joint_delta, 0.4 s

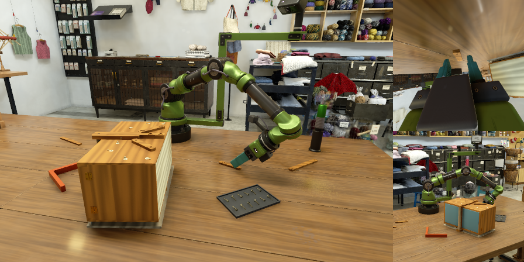R joints -54 62 2 62 -53 126 -52, 257 317 33, -29 -65 -71, 91 -41 0, 41. Camera 1021 324 400, -93 -19 -33, -21 98 1

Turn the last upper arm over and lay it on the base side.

R501512503500509479515495
